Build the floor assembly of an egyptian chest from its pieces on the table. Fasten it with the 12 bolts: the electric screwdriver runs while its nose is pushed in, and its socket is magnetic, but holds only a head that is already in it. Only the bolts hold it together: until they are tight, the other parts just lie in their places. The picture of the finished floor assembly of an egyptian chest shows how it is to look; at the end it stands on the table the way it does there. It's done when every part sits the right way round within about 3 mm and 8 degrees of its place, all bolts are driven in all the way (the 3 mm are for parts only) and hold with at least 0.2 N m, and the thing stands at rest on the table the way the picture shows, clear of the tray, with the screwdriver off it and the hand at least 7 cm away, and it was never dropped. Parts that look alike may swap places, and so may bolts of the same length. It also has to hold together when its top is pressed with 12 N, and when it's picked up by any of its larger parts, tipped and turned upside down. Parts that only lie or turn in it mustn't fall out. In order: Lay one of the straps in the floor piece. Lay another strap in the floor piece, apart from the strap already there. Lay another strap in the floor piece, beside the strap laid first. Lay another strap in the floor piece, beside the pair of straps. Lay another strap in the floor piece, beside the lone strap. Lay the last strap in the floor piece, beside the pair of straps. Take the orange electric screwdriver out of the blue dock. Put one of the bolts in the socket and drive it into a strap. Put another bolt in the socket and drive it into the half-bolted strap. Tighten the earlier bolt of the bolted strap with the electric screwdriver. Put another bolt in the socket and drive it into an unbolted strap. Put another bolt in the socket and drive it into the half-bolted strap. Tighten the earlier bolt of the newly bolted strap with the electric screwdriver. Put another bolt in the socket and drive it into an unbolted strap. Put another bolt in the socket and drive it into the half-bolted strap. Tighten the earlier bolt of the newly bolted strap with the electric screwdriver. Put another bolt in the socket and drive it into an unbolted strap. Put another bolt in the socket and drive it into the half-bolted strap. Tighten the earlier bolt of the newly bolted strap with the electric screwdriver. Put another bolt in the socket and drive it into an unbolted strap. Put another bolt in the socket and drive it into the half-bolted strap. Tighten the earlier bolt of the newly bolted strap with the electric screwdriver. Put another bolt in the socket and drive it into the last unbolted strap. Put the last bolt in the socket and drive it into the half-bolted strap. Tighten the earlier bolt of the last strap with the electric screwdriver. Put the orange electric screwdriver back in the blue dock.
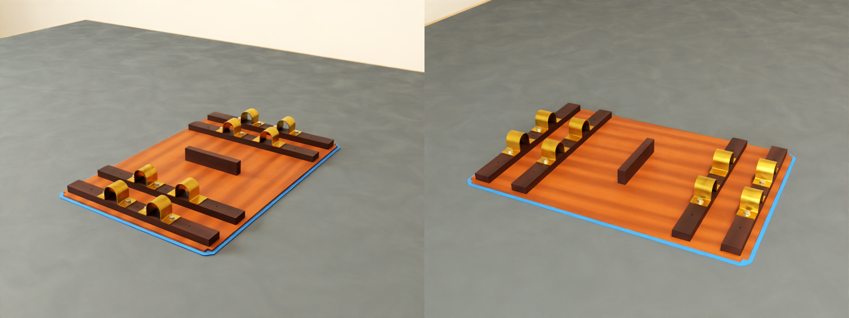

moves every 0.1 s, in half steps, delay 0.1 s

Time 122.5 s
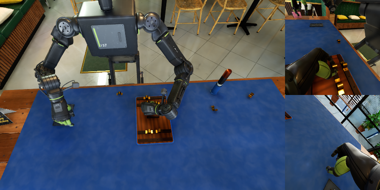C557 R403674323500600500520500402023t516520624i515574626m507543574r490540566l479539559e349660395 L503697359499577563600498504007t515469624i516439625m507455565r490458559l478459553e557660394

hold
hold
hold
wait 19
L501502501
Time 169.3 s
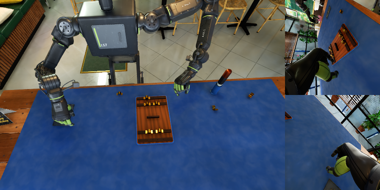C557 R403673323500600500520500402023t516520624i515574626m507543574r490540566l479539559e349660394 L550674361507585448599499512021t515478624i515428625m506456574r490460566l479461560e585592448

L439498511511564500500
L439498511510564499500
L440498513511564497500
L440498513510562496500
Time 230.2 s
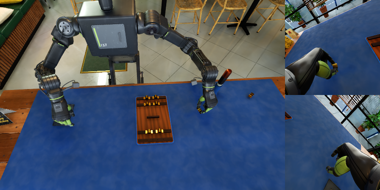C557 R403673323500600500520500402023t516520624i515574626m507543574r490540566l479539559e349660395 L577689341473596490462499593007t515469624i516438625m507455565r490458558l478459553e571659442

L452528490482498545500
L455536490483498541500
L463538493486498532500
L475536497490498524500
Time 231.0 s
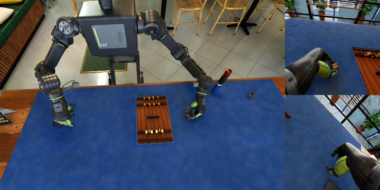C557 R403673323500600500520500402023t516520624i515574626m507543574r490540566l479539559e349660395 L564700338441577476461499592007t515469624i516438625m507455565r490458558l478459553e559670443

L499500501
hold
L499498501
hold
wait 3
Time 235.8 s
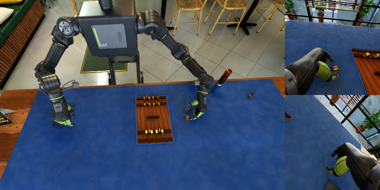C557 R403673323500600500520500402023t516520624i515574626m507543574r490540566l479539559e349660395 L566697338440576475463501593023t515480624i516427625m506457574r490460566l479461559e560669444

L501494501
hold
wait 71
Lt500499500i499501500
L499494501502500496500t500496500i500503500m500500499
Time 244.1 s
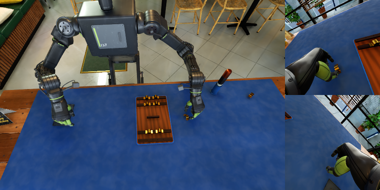C557 R403673323500600500520500402023t516520624i515574626m507543574r490540566l479539559e349660395 L563695337489599496463500593021t515478624i515428625m506457574r490460566l479461560e569662437

L493498498509500478500
L494498500505500487500
hold
hold
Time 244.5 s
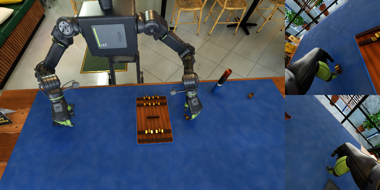C557 R403673323500600500520500402023t516520624i515574626m507543574r490540566l479539559e349660395 L562695337500600500462500593021t515478624i515428625m506457574r490460566l479461560e569662433

hold
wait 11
L499502501
L500508503501502499500
L500516503
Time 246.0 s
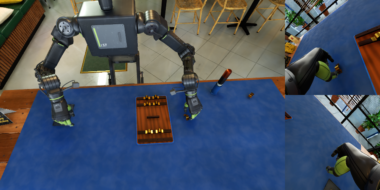C557 R403673323500600500520500402023t516520624i515574626m507543574r490540566l479539559e349660395 L562695337500600500463500593021t515478624i515428625m506457574r490460566l479461560e569662433

L501522501
L501524501
L500520503
L499514501
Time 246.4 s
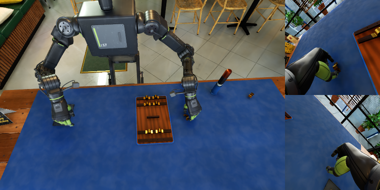C557 R403673323500600500520500402023t516520624i515574626m507543574r490540566l479539559e349660395 L563700337500600501463500593021t515478624i515428625m506457574r490460566l479461560e568663434

L499508501
hold
L499500501
hold
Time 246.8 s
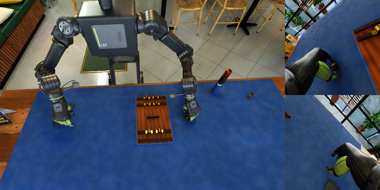C557 R403673323500600500520500402023t516520624i515574626m507543574r490540566l479539559e349660395 L563702337500600500463500593021t515478624i515428625m506457574r490460566l479461560e567664435

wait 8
Lt500497500i500503500
Lt500490500i500505500
hold
Lt500497500i500505500
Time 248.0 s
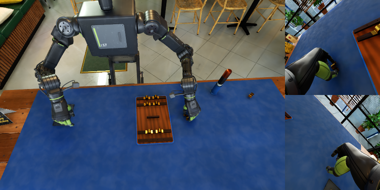C557 R403673323500600500520500402023t516520624i515574626m507543574r490540566l479539559e349660395 L563702337500600500463500593011t515471624i515432625m506457574r490460566l479461560e567664435

Lt500498500i500505500
Lt500501500i500503500
Lt500496499i500504499m500499499r500500499l500500499
Lt501493498i501506498m500500497r500500497l500500497
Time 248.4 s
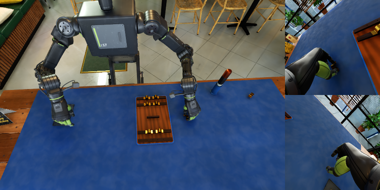C557 R403673323500600500520500402023t516520624i515574626m507543574r490540566l479539559e349660395 L563702337500600500463500593008t515470624i516436625m506457573r490460566l479461559e567664435

Lm500500497
Lt500495499m500500497r500500497l501500497
Li500504499m500500497r500500497l501499498
Lm500500497r500500497l500499498
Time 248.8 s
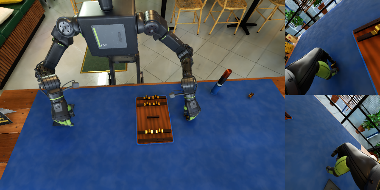C557 R403673323500600500520500402023t516520624i515574626m507543574r490540566l479539559e349660395 L563702337500600500463500593006t515468624i516438625m506456570r490460562l479460556e567664435

Lm500500497l500500498
Lm500500497r500499498l500500498
Lm500499498l500499498
hold
Lr499499499
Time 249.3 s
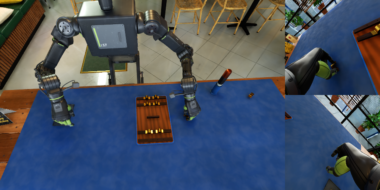C557 R403673323500600500520500402023t516520624i515574626m507543574r490540566l479539559e349660395 L563702337500600500463500593007t515468624i516437625m506456566r490459559l479459553e567664435

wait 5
Lt501495499
hold
hold
hold
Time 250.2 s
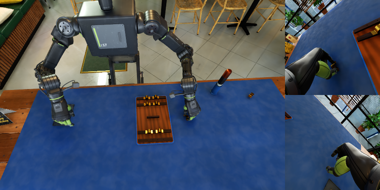C557 R403673323500600500520500402023t516520624i515574626m507543574r490540566l479539559e349660395 L563702337500600500463500593006t515468624i516437625m506456566r490458558l478459553e567664435

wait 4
L499492501
L499486501500502500500
L494478497500506500500
L489470494500512500500
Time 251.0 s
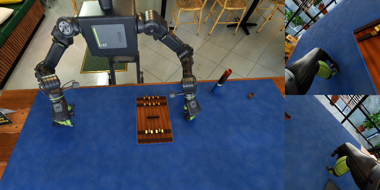C557 R403673323500600500520500402023t516520624i515574626m507543574r490540566l479539559e349660395 L563701337500600500464500593006t515468624i516437625m506456566r490458558l478459553e567664435

L476462490500520500500
L466460482500530500500
L457464475500540500500
L451470472500546500500
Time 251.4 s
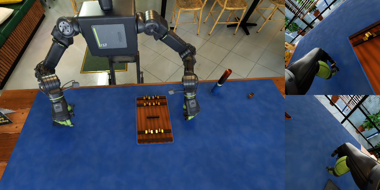C557 R403673323500600500520500402023t516520624i515574626m507543574r490540566l479539559e349660395 L557693334500600500482500598006t515468624i516437625m506456566r490458558l478459553e571659429

L448476472500548500500i501505499
L447480470500550500500
L447486470500550503500t500495499
L446488472500548503500
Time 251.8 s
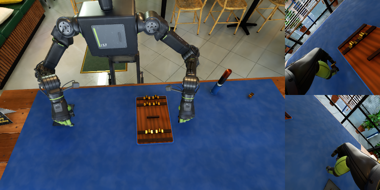C557 R403673323500600500520500402023t516520624i515574626m507543574r490540566l479539559e349660395 L546689327501600501519499598006t515468624i516437625m506456566r490458558l478459553e572656419

L447490473499548501500
L446490472500550500500
L447494470500550500500
L447496470499548501500
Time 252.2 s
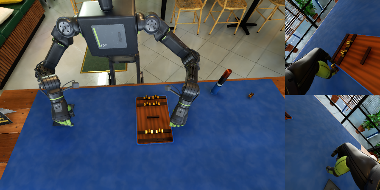C557 R403673323500600500520500402023t516520624i515574626m507543574r490540566l479539559e349660395 L534687320501600501553499585006t515468624i516437625m506456566r490458558l478459553e568656407

L447498470499548501500
L448498472500548500500
L447500470500550500500
L447504470497550500500
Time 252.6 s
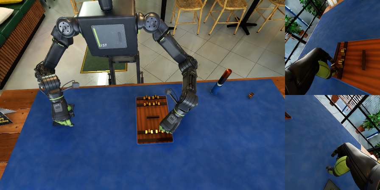C557 R403673323500600500520500402023t516520624i515574626m507543574r490540566l479539559e349660395 L524687314501600501577499564006t515468624i516437625m506456566r490458558l478459553e563656397

L447508470497548500500
L447512470500548500500
L451518472500546500500
L457524475500540500500
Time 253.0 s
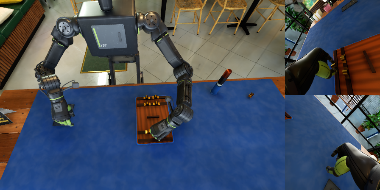C557 R403673323500600500520500402023t516520624i515574626m507543574r490540566l479539559e349660395 L513690307501600500595499531006t515468624i516437625m506456566r490458558l478459553e552654383

L466526482499532499500t501495499
L476522490499522499500
L487516495499512501500
L497510500i500506499
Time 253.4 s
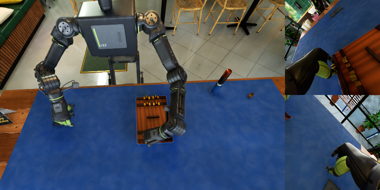C557 R403674323500600500520500402023t516520624i515574626m507543574r490540566l479539559e349660395 L505695303501600500600499507006t515468624i516437625m506456566r490458558l478459553e542652374

hold
L501500501499500499500t500494499
hold
hold
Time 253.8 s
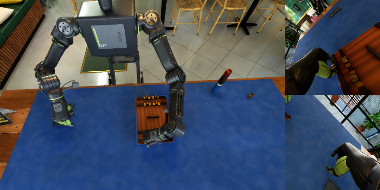C557 R403673323500600500520500402023t516520624i515574626m507543574r490540566l479539559e349660395 L505697303501600499600499505006t515468624i515437626m506456566r490458558l478459553e541652373

Li501507498
L500498503
hold
Li501506498
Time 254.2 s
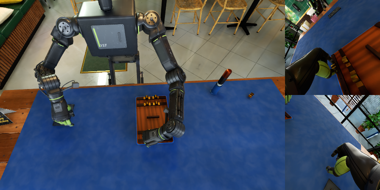C557 R403674323500600500520500402023t516520624i515574626m507543574r490540566l479539559e349660395 L505697303501600499600499505006t515468624i515438625m506456566r490458558l478459553e541652373

hold
hold
hold
hold
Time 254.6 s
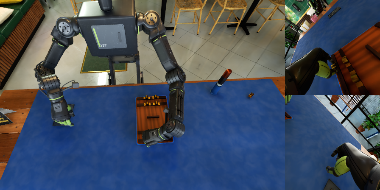C557 R403674323500600500520500402023t516520624i515574626m507543574r490540566l479539559e349660395 L505697303501600499600499505006t515468625i515438625m506456566r490458558l478459553e541652373

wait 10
Lt501493498
hold
L501500501500502500500
L501502501
L500504503501502499500t500494498
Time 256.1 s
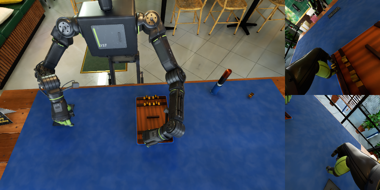C557 R403674323500600500520500402023t516520624i515574626m507543574r490540566l479539559e349660395 L505698303501600499600499504006t515467624i515437625m506456566r490458558l478459553e541652373

L500504503
L501502501
hold
L500500503
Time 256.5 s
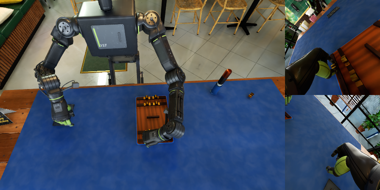C557 R403674323500600500520500402023t516520624i515574626m507543574r490540566l479539559e349660395 L505699303501600500600499503006t515467624i515437625m506456566r490458558l478459553e541652373

L500500503
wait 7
Lt500497499i500503499
Lt500501500i500501500
Lt500502500i500498500
Lt500504500i500496500
